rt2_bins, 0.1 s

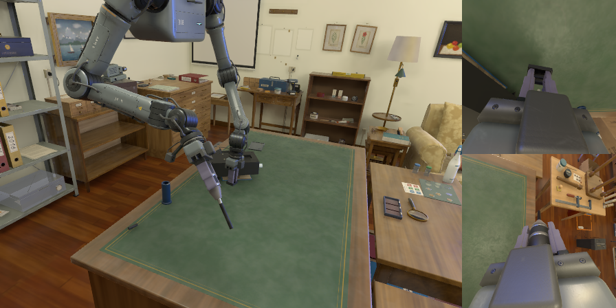R 390 -406 356, 64 -30 -71, 15 -86 49, 37. L 247 121 77, -4 -6 -100, -15 -99 6, 21. Base. Camera 687 -1035 750, -34 85 -40, 92 39 5

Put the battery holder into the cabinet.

0 128 128 128 128 128 128 181 126 133 140 121 130 105 181 128 128 128
